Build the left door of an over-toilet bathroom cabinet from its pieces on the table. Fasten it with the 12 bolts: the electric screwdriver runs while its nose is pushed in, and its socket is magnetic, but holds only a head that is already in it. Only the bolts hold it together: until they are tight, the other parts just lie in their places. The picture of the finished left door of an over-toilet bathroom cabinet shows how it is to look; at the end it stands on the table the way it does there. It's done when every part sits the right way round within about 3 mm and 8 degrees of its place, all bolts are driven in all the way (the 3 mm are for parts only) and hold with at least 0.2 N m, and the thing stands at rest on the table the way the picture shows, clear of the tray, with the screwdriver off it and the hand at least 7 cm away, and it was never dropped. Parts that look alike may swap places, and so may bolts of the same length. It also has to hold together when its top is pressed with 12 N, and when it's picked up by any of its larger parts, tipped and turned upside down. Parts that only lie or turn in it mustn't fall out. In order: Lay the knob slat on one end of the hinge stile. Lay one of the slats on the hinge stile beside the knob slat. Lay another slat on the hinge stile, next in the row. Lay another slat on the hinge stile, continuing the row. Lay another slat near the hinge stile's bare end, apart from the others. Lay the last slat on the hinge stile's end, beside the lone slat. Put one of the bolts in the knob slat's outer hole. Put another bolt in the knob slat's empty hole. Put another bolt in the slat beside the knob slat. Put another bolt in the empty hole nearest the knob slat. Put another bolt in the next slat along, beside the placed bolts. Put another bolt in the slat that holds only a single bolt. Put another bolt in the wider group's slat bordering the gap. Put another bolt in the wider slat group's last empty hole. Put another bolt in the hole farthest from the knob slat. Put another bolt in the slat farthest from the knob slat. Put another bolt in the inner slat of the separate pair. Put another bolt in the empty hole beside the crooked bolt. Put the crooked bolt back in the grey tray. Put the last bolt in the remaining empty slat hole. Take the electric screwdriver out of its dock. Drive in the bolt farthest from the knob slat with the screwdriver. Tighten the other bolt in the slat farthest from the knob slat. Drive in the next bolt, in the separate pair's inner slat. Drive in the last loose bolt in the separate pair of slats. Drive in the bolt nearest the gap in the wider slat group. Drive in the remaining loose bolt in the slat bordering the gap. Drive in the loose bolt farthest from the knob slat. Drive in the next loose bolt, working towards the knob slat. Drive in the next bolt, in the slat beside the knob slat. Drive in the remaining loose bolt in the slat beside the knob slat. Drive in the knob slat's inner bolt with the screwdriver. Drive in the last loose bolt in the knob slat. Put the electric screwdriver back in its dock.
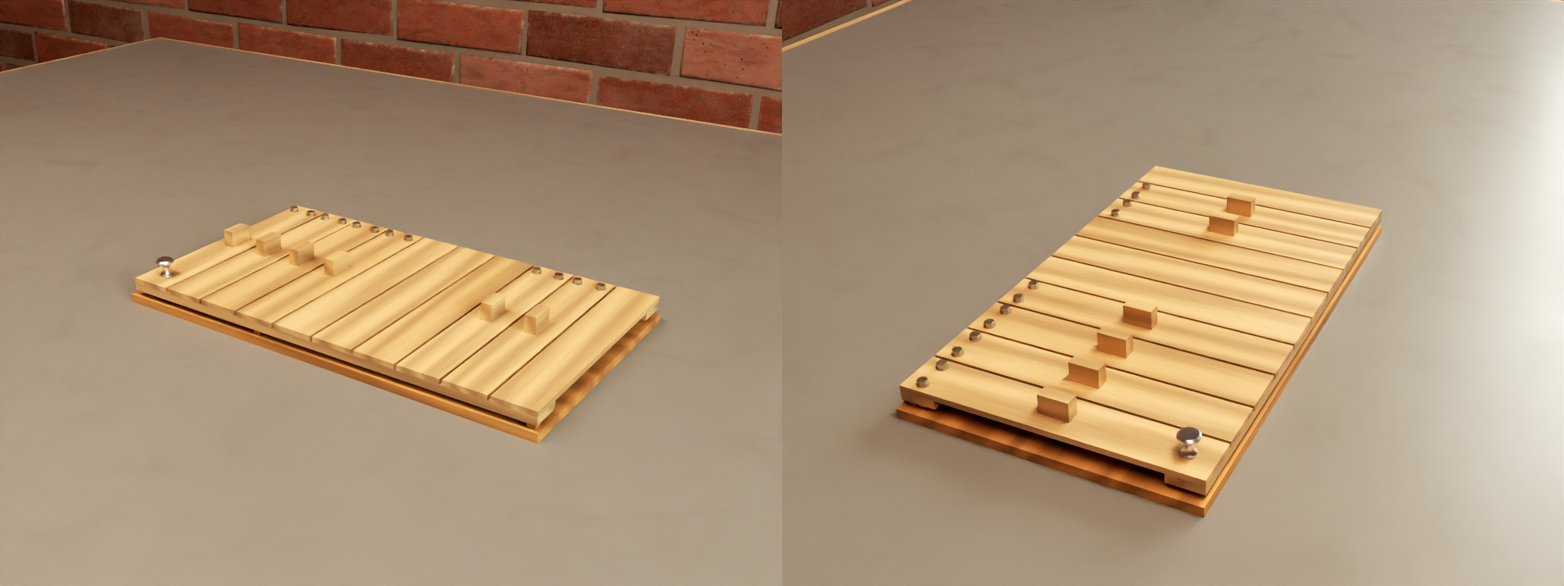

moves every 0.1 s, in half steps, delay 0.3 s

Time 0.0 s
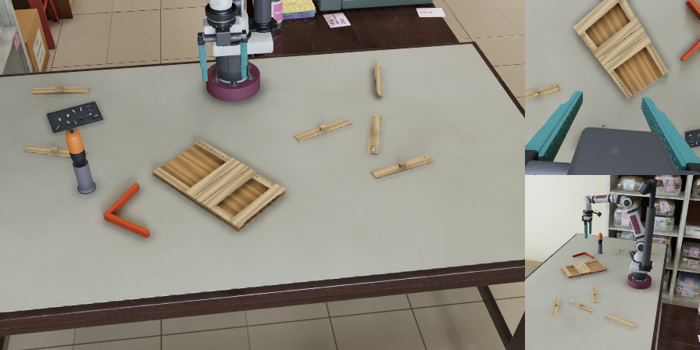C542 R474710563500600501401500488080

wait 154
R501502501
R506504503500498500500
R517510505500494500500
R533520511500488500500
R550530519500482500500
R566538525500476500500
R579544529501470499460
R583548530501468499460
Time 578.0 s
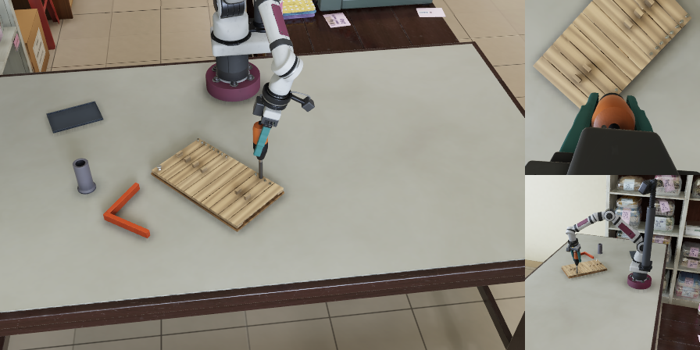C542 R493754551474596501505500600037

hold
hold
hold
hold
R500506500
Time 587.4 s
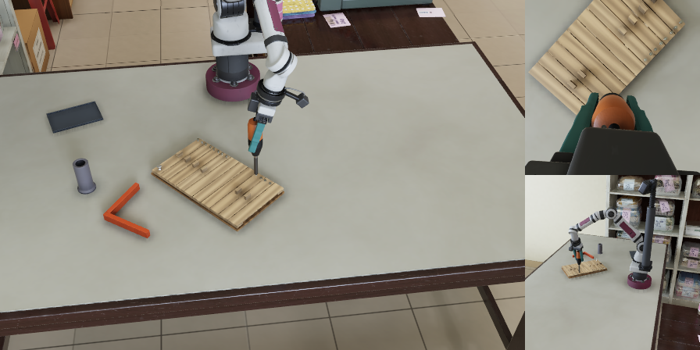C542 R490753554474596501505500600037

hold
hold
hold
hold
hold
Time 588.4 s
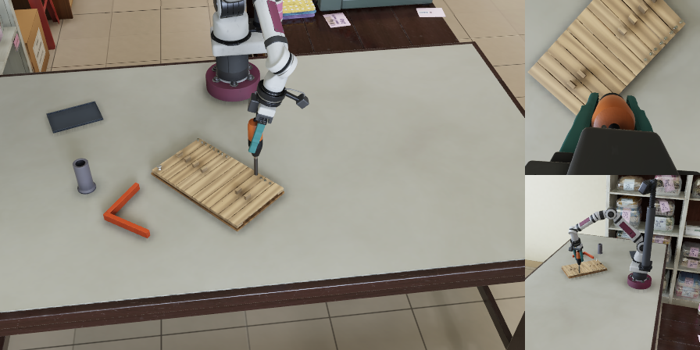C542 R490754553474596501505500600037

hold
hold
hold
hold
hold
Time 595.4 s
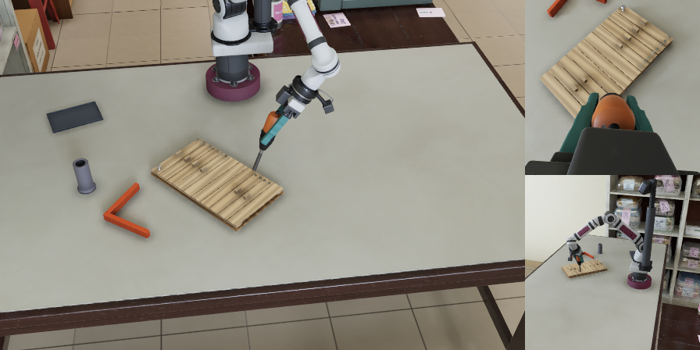C542 R496751558444583491502513599037

R431496534510500477500
R435500532509500478500
R440506529508500480500
R453508525506500484500
R468506517504500490500
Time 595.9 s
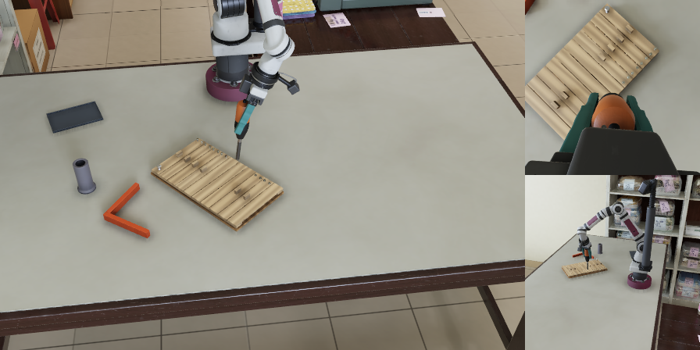C542 R479749567463593497504505600037

R482502508503500494500
hold
R499498501
hold
hold
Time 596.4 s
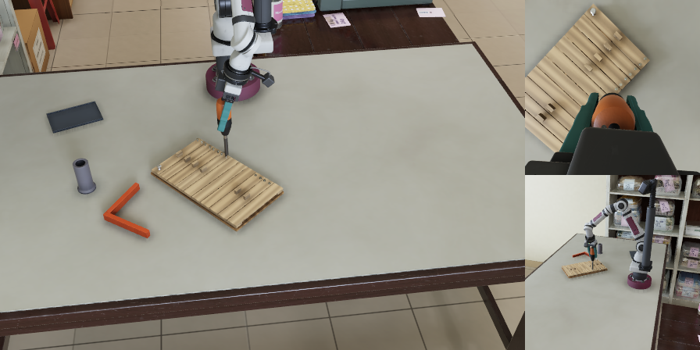C542 R470751571474597501505500600037

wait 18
R499500499
R499504499
R499506499
R500506500
R500506500
R500506500
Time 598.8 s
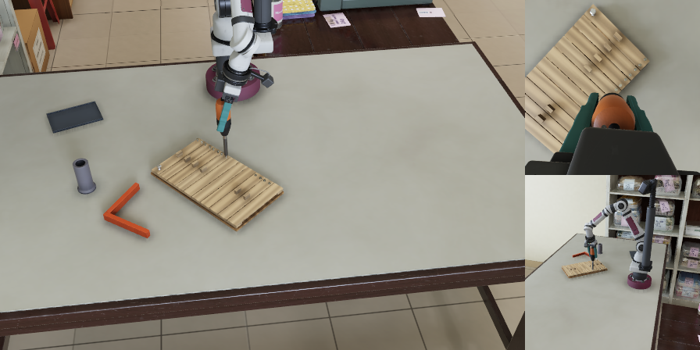C542 R469751571474597501505500600037

R500510500
R500512500
hold
R500508500
hold
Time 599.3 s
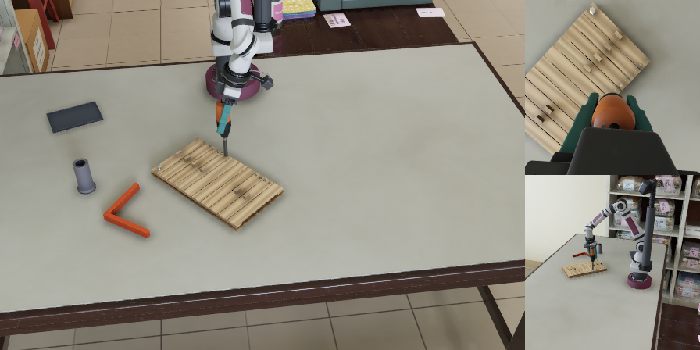C542 R469753571474597501505500600037

hold
hold
hold
hold
hold
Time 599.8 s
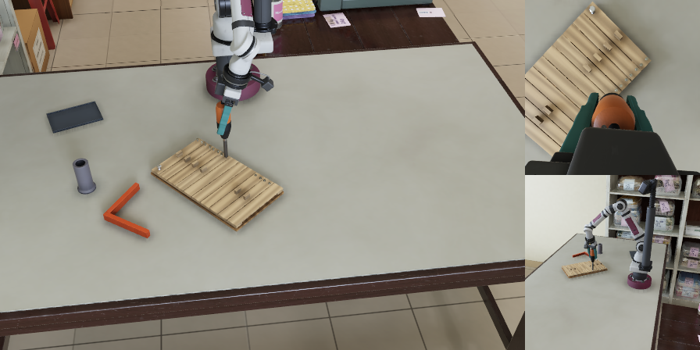C542 R469754571474596501505500600037

hold
hold
hold
hold
hold
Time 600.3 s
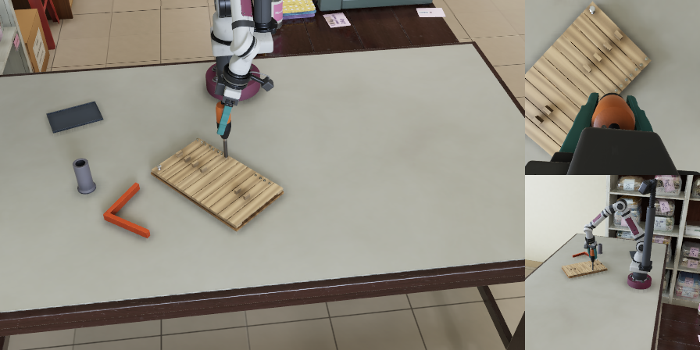C542 R469754571474597501505500600037

hold
hold
hold
hold
hold
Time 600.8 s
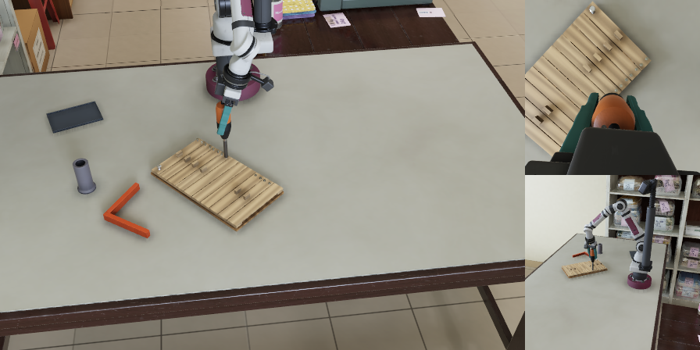C542 R469754571474597501505500600037

hold
hold
R500506500
hold
hold
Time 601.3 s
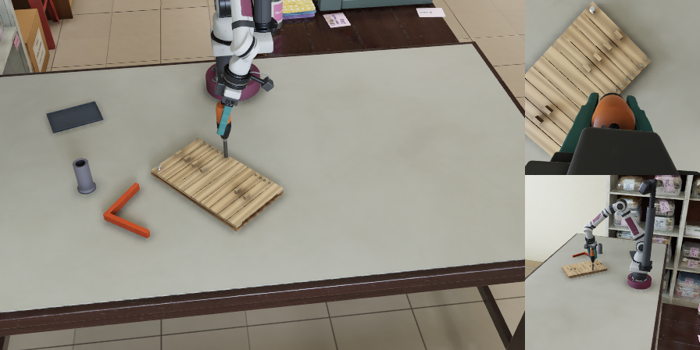C542 R469754571474597501505500600037

hold
hold
hold
hold
hold
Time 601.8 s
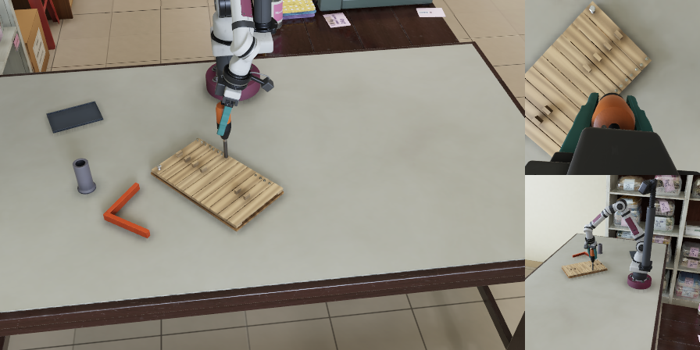C542 R469754571474596501505500600037

R500506500
hold
hold
hold
hold
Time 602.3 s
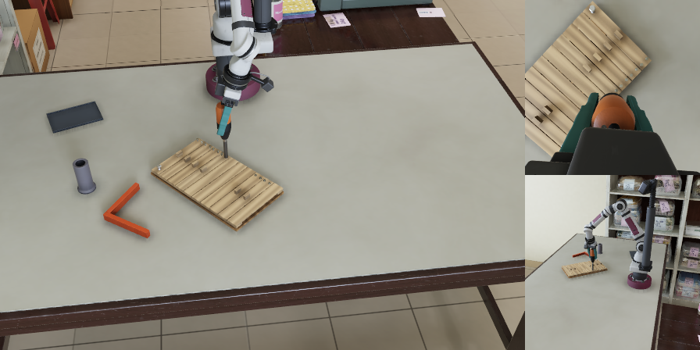C542 R469754571474597501505500600037

hold
R500506500
hold
hold
hold
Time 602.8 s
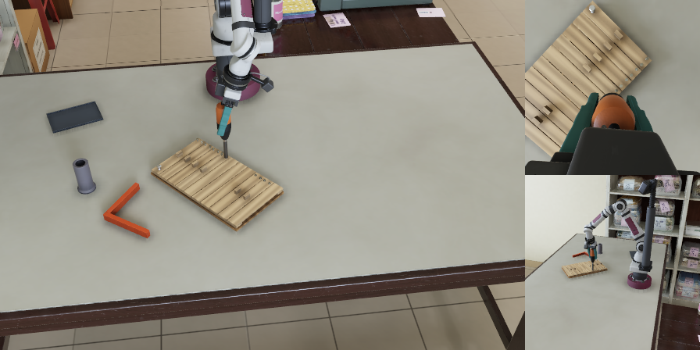C542 R469754571474596501505500600037

hold
hold
R499506499
hold
hold
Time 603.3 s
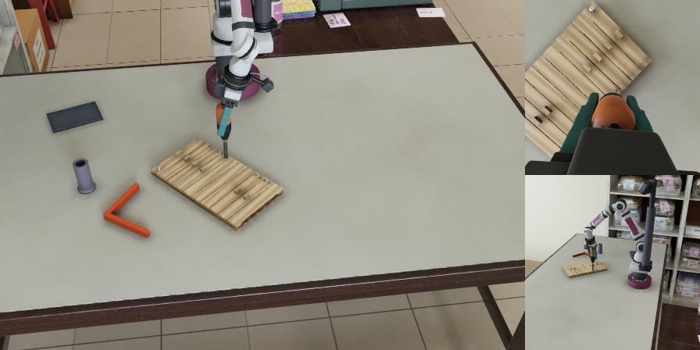C542 R469754571474596501505500600037

hold
R500506500
hold
hold
hold
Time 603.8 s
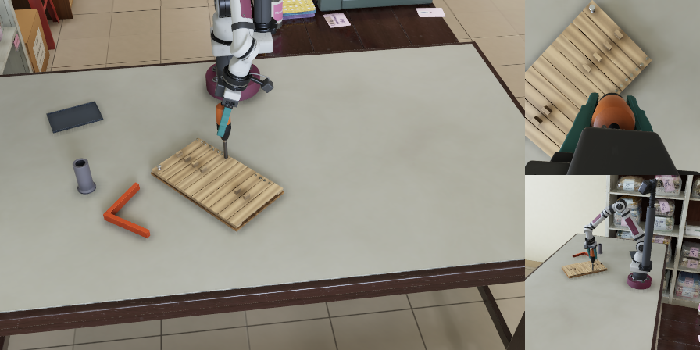C542 R469755571474597501505500600037

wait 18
R500502500
R501496501500500503500
R506494500500500508500
R513496498502500515500
R518496495505502521500
R525498493505500527500
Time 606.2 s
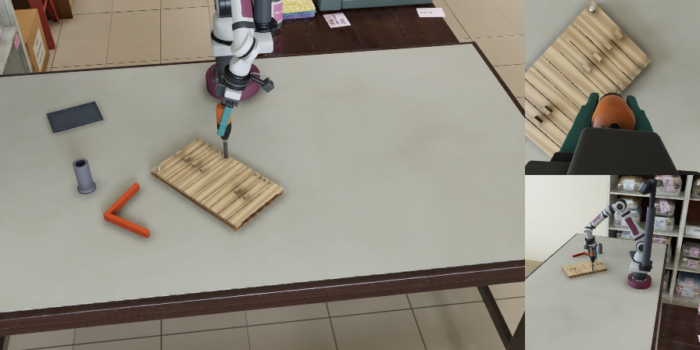C542 R469754571473596501505500600037

R529500494504500525500
R529502494504500525500
R527502495504500525500
R524502495502498524500
R517502496502498518500
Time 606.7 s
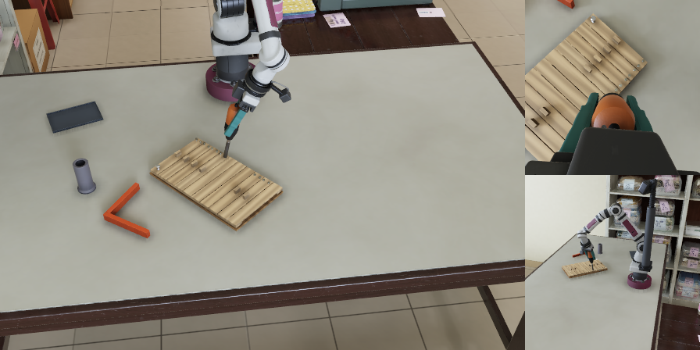C542 R475754570453588506506496600037

R510498498503500511500
R503494500
R494488500498500496500
R490484502497500489500
R489486503497500486500
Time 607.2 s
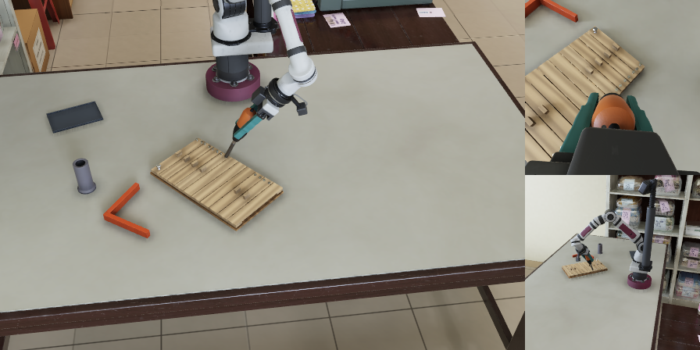C542 R480754569437577509506494600037

R480488506496500483500
R467488513496500475500
R458488516496500466500
R455494516493500464500
R460498514493500469500
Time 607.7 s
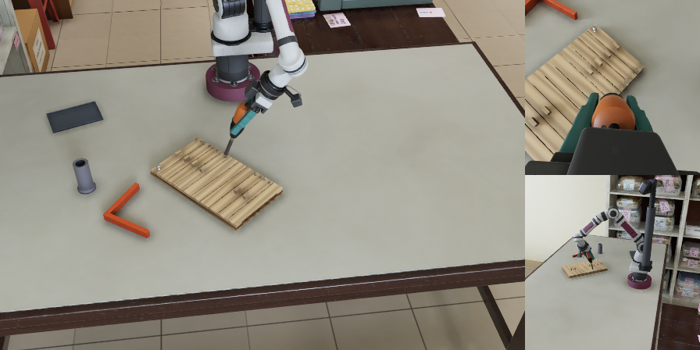C542 R477751570445583506505496600037

R471500511496500478500
R483500506498500487500
hold
hold
hold
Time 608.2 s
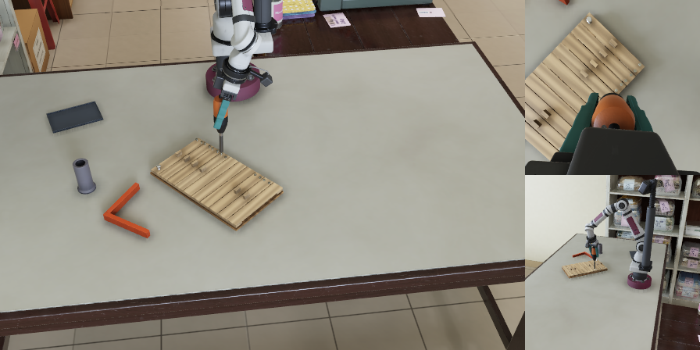C542 R467751574471596502505500600037

hold
hold
hold
hold
hold
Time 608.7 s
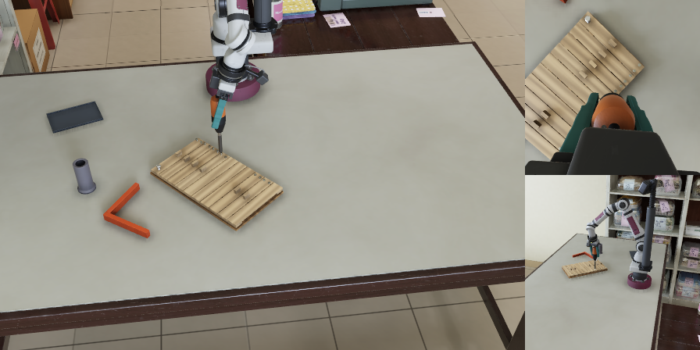C542 R466751574473596501505500600037

hold
hold
R500498500500500497500
hold
hold
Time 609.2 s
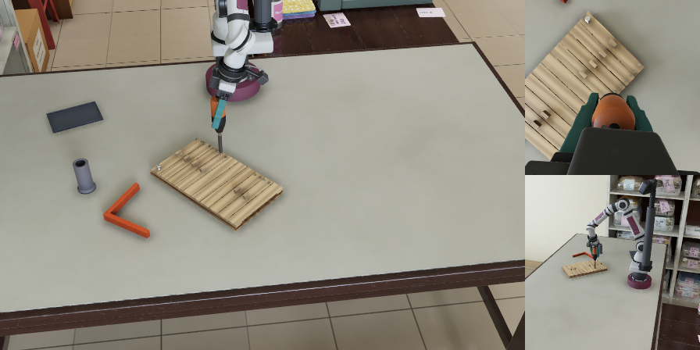C542 R466751574473596501505500600037

hold
hold
hold
hold
hold
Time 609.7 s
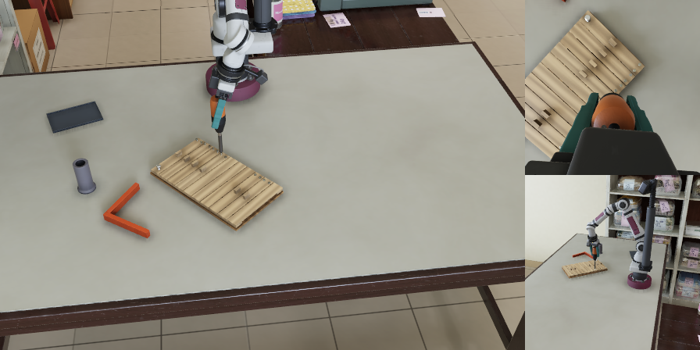C542 R466751574474597501505500600037

hold
hold
hold
hold
hold
